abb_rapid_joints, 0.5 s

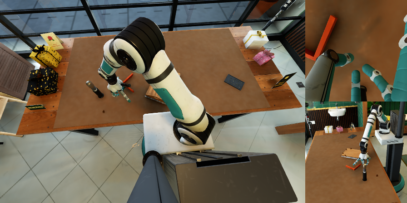R joints -49 39 104 -1 37 -64, 412 396 79, 0 -1 -100, -38 92 -1, 26, tips 0 -21 147, 112 -36 130, 12 17 146, -13 17 147, -113 -37 129. Torso joints 675. Base. Camera -1 184 836, 38 -4 -92, -10 -100 0
MoveAbsJ [-48.6,39.0,104.1,-0.6,36.6,-63.5], vmax, fine, tool0;
g_MoveTo 25.8;
Set_thumb [0.0,-20.8,146.7];
Set_index [112.3,-36.2,129.7];
Set_middle [12.3,17.0,146.5];
Set_ring [-12.6,16.7,146.6];
Set_little [-112.7,-36.5,129.3];
Set_torso [675.0];
Set_base [0.0,0.0,0.0];

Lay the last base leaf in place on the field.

MoveAbsJ [-59.9,44.4,94.6,0.1,40.7,-42.2], vmax, fine, tool0;
g_MoveTo 26.1;
Set_thumb [0.0,-20.5,146.6];
Set_index [112.5,-36.9,129.5];
Set_middle [12.8,17.5,146.5];
Set_ring [-12.8,16.8,146.5];
Set_little [-112.8,-36.4,129.5];
Set_base [0.1,0.0,0.0];
